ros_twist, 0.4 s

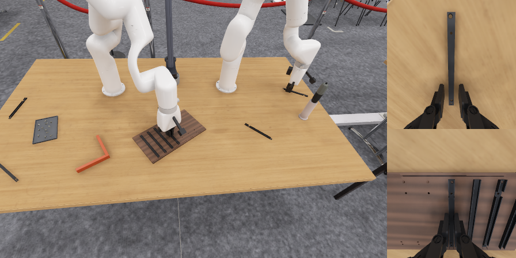R 415 -24 794, 0 1 -100, 56 -83 -1, 9. L 113 710 787, 0 0 -100, 85 -53 0, 26. Camera 1005 -18 1514, -63 11 -77, 11 99 6

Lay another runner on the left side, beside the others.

right_twist: {linear: {x: 0.000, y: 0.000, z: 0.000}, angular: {x: 0.00, y: 0.00, z: 0.00}}
right_gripper: {position: 0.000}
left_twist: {linear: {x: 0.000, y: 0.000, z: 0.000}, angular: {x: 0.00, y: 0.00, z: 0.00}}
left_gripper: {position: 0.001}
